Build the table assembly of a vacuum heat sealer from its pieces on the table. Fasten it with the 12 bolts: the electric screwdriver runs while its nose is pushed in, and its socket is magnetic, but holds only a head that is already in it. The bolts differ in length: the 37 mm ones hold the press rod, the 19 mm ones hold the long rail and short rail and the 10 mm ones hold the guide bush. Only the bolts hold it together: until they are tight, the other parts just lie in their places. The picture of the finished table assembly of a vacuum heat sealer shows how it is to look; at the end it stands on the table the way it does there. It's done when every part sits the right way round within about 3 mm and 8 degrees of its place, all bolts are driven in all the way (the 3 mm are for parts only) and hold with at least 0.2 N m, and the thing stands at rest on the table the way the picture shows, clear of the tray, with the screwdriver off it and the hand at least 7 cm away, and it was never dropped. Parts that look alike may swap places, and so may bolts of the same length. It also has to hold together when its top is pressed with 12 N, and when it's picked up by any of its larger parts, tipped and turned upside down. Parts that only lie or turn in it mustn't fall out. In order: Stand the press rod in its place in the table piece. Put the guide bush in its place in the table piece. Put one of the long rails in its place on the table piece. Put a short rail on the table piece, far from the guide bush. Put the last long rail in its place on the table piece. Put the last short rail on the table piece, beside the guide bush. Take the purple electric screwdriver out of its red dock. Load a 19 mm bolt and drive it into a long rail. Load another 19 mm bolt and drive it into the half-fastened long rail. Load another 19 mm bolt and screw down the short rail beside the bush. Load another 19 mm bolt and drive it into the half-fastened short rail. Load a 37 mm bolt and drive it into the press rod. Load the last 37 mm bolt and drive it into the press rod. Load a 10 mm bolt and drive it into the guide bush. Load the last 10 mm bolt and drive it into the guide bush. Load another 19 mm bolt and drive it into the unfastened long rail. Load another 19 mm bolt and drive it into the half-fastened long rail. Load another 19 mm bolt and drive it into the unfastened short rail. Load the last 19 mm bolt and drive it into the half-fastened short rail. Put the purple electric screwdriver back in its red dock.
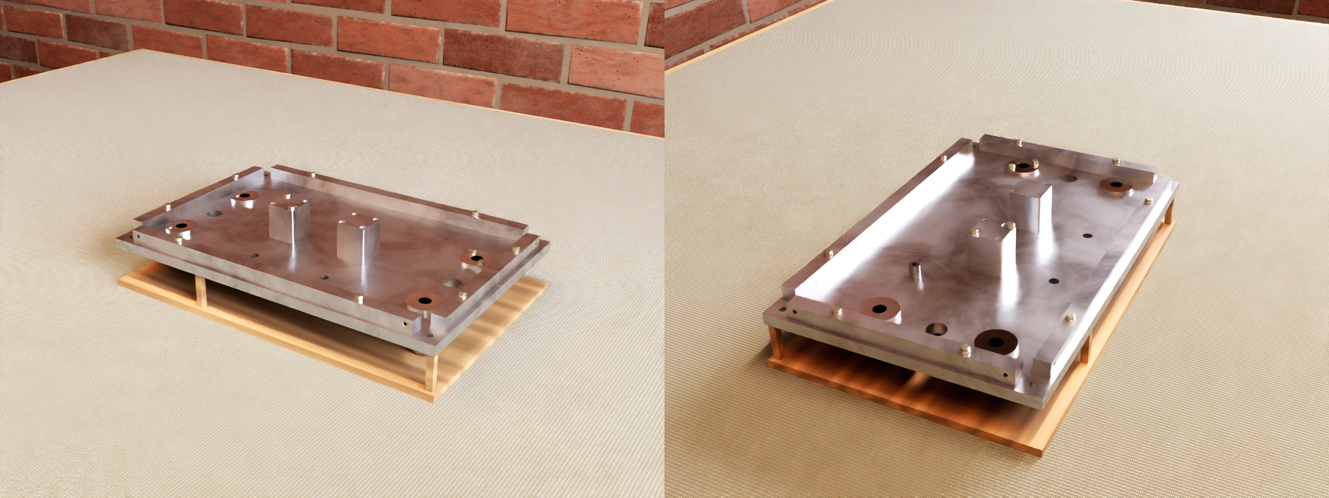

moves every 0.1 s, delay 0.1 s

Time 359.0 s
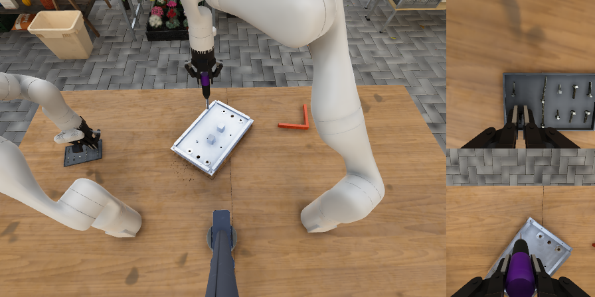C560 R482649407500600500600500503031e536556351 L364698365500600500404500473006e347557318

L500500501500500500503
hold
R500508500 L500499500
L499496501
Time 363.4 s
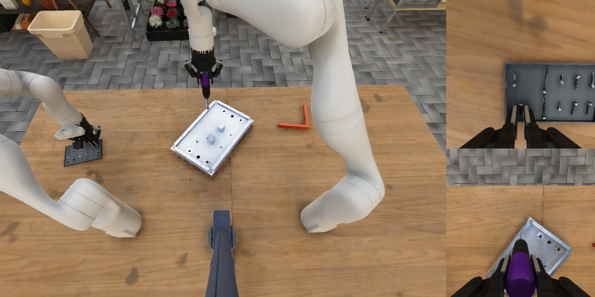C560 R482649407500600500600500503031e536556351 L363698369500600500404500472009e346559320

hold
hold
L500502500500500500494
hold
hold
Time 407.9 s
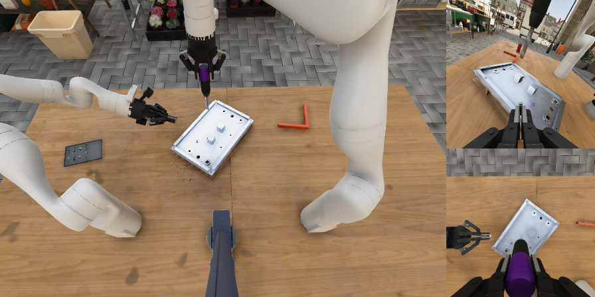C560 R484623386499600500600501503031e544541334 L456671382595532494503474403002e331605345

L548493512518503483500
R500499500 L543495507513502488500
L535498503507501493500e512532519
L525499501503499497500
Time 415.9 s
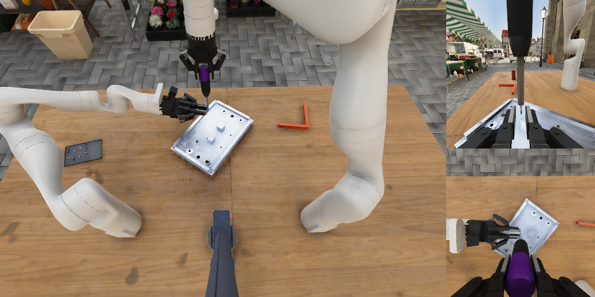C560 R484623386499600500600501503031e544541334 L478665386599511495495500400015e334625353

R504501502 L458503497491499507494
R513504505 L451506495486497512500
R522506509 L448509493482496517500
R534510513 L447510491479494520500e511422476
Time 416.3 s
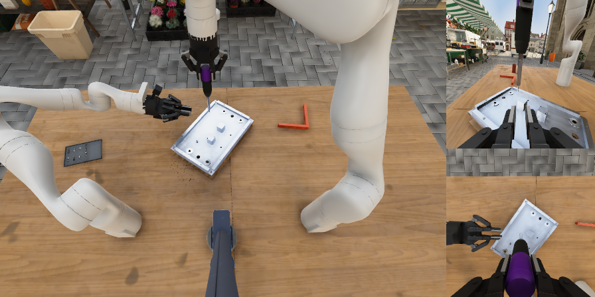C560 R488625387500600500600500503031e547540334 L459667384597524496500484401007e330604343

R542513516 L447510490478492521500
R547515518 L447510489478490521500
R547515517 L447511489478488521500
R542516515 L448511490479487522500
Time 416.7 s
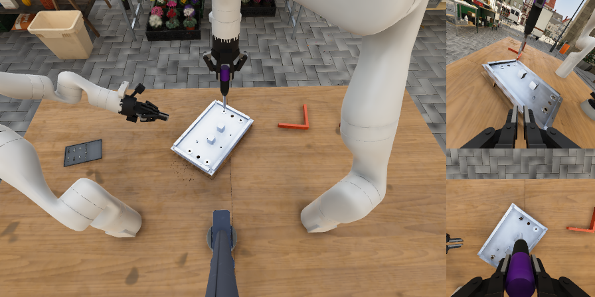C560 R505631394499600500600501503031e556537334 L436671380587549496521457412008e339575333

R535518513 L448511491480486522500
R524518509 L447511491481484522500
R515517506 L446511490483482522500
R506514502 L445510490484481522500
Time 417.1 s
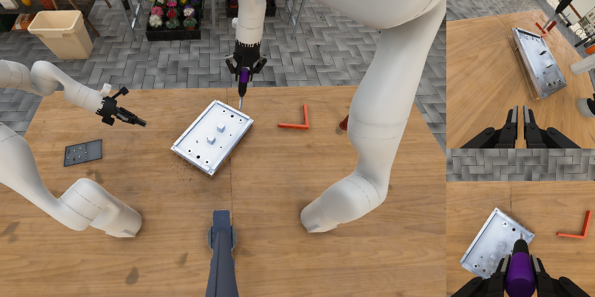C560 R518639399499600500600501503031e560537335 L414676376569572497554446436008e353556327

R503510501 L446510490485480521500
R500504500 L446510491487479521500
L447510490489478522500
R499500499 L446509491491477522500
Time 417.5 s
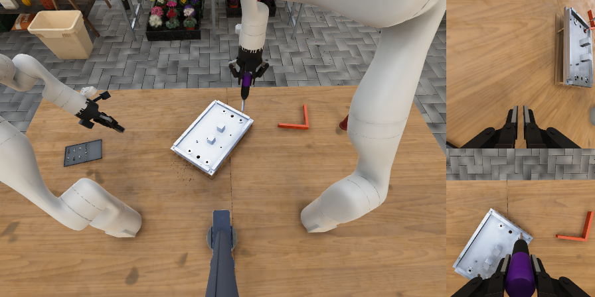C560 R520643399499600500600501503031e560537336 L391680371546589498583456467008e366546325

L445509491492476522500
L445510491494476521500
L448511491496477521500
L455513492498479518500
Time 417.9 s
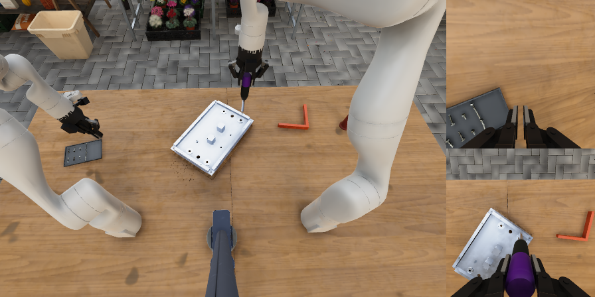C560 R519643399499600500600501503031e560537336 L369684367519598499598481503008e375542327

L465515494499483515500
L475517496499489511500
L486517498499494507500
L494514499
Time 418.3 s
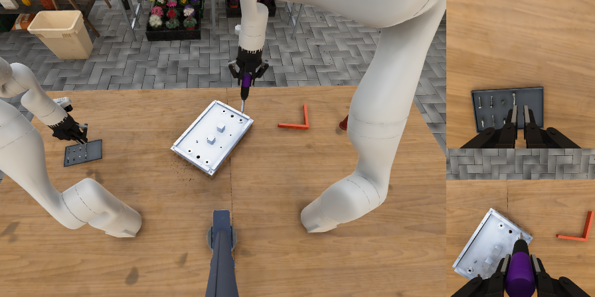C560 R519643399499600500600501503031e560537336 L355690364502600500597498525008e378544333

L499510500
hold
hold
L500500500
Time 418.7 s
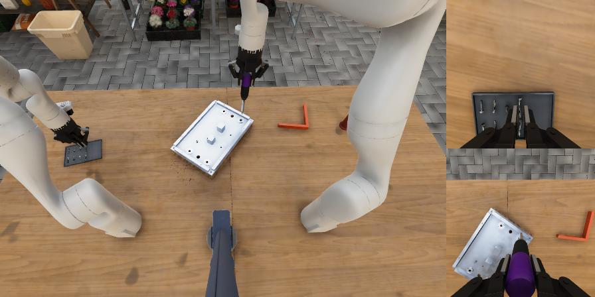C560 R519643399499600500600501503031e560537336 L355694364500600499597500526008e377545335

hold
hold
hold
hold
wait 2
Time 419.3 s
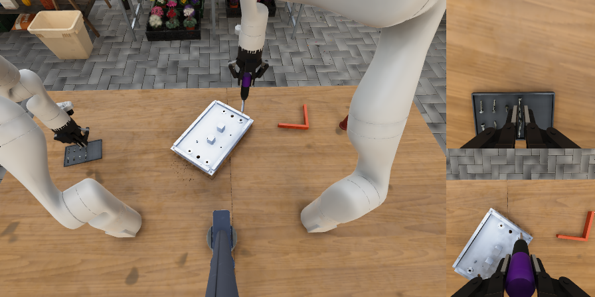C560 R519643399499600500600501503031e560537336 L355694364500600499597500526008e378545335

hold
hold
hold
hold
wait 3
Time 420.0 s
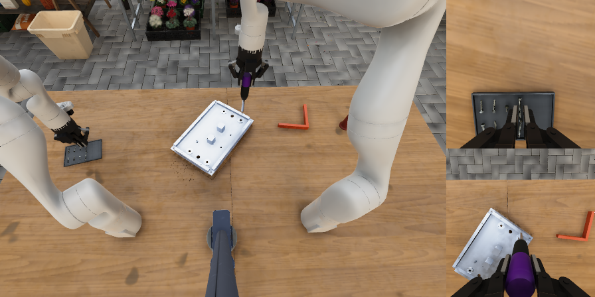C560 R519643399499600500600501503031e560537336 L355694364500600499597500526008e377545335

hold
hold
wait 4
R500500500
R500501500
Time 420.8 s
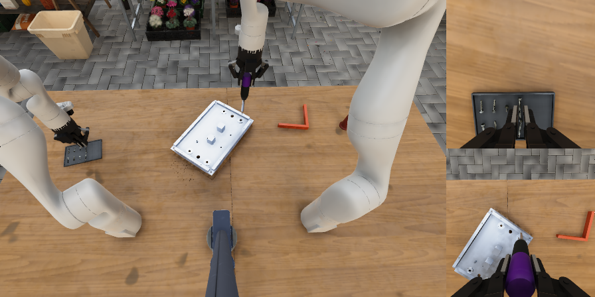C560 R519643399499600500600501503031e560537336 L355694364500600499597500526008e377545335

R500502500
R500502500
R500501500
R500501499
